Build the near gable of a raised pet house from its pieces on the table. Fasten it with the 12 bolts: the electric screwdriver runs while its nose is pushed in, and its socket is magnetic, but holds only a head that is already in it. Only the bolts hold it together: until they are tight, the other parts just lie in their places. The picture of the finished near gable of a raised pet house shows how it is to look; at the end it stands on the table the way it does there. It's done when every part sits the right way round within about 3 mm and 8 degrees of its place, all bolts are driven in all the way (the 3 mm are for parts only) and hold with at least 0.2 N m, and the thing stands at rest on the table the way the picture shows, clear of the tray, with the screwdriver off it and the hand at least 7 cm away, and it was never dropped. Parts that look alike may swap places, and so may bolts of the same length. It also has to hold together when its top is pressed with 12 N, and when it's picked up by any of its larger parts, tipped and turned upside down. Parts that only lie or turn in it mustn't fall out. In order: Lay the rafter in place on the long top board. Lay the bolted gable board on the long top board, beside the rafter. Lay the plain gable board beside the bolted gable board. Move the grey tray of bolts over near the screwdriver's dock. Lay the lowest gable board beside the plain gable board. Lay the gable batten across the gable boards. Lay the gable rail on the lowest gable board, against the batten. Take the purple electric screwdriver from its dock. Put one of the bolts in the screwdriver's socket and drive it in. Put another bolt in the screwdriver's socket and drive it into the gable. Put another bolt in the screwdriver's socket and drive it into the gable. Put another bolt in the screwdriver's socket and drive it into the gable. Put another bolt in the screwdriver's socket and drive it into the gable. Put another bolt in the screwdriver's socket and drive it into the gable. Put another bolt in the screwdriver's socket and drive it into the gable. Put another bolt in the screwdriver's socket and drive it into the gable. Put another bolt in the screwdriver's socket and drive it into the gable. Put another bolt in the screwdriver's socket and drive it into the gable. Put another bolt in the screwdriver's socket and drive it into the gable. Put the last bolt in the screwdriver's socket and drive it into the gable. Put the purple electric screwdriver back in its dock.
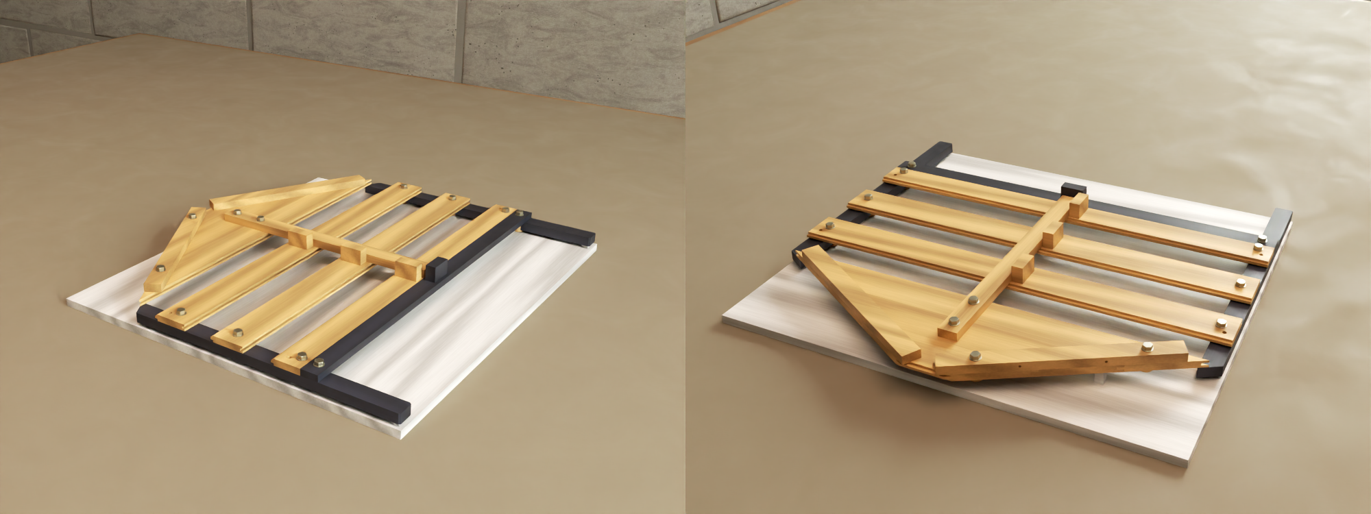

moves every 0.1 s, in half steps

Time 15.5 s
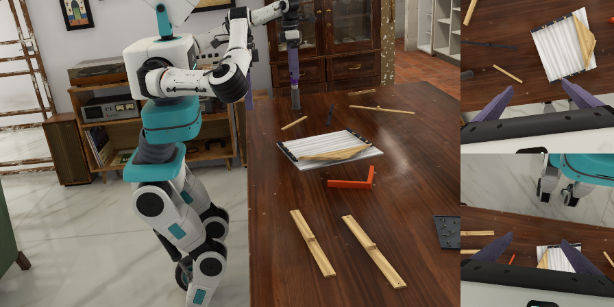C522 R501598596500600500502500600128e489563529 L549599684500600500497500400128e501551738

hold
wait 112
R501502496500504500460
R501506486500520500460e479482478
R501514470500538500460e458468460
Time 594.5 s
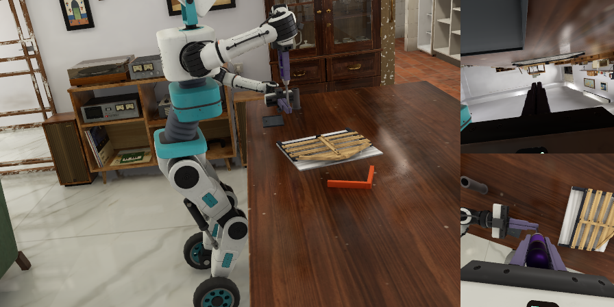C522 R542608708500600499521499402036e537545634 L544642707517513402599500517002e466615804

hold
hold
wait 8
R501500496506500499500
R503500487514500501500
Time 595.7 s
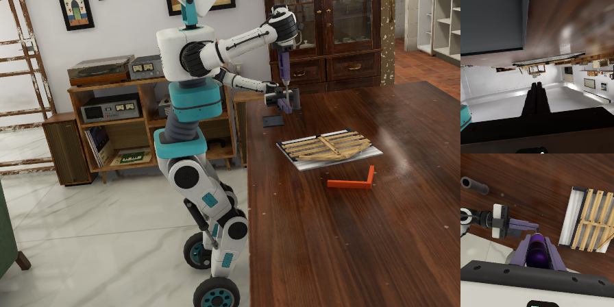C522 R543608707500600502521502402036e537546632 L544642707517513402599500517002e466615804

R503502477523500503500 L498500499
R504506470529500506500
R507508467531500507500
R507510469529500506500 L500498500
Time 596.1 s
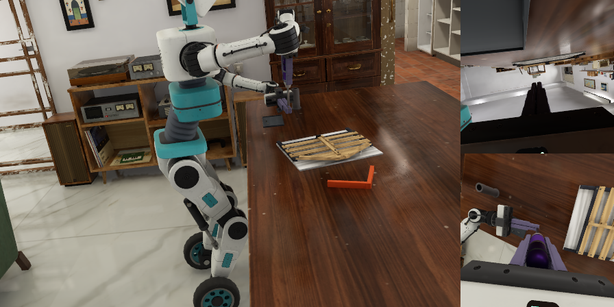C522 R544610701496597524521524405036e535553613 L544642707517513402599500517002e466615805

R505510475525500505500
R501508486515500504500
R501506493506500502500
R500504500
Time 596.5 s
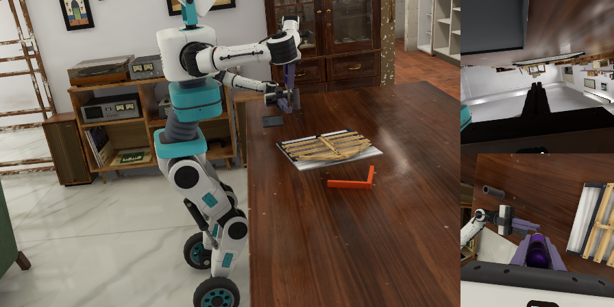C522 R544612698494594534520534408036e532558603 L544642707517513402599500517002e466615805

R500504500
R500504500
R502502501
R500500503
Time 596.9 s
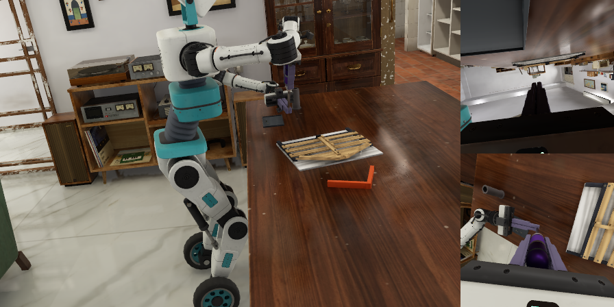C522 R544613698493594534520534408036e532559603 L544642707517514402599500517002e466615805

R499500507496500499500
R497496516487500497500
R495496522479496494500
R494494529474488491500
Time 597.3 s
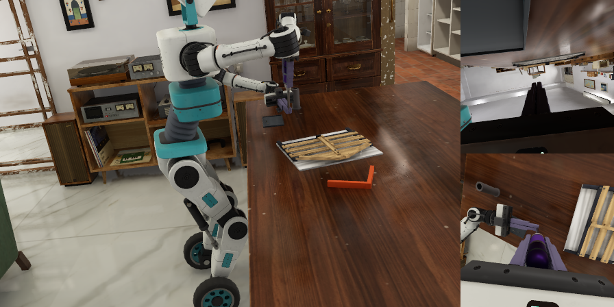C522 R544612701496598521523522405036e535555611 L544642708517514402599500517002e466615805

R494496529472476490500
R496498527473456489500
R496498520480438489500
R500500513488426493500
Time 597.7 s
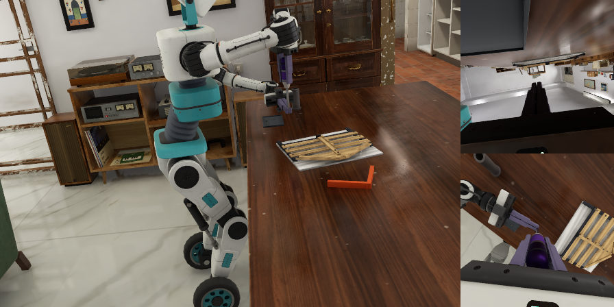C522 R543611707499600501558501419036e538549630 L544642707517514402599500517002e466615805

R501502506494420498500
R502502501498418499500
R503502500501420498500
R503500500501424498500
